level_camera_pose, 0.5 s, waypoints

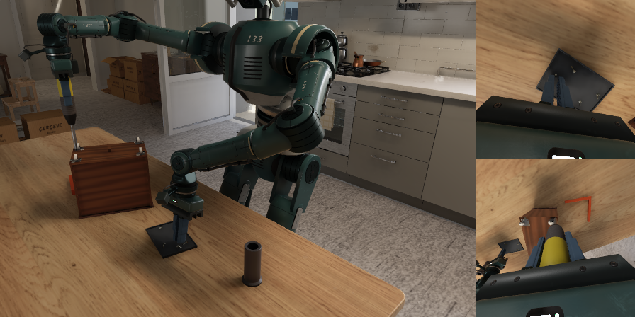R -507 239 1042, 0 100 1, -51 -1 86, 37. L -152 545 787, -12 98 -14, -76 1 65, 7. Base. Camera 577, 0 38 93, 100 -1 0
R373560510500600501449499586037 L462636447488598486424501565007 B500500500

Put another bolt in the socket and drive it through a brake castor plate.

R373560510500600500450500587000 L463637448489598486424501565008
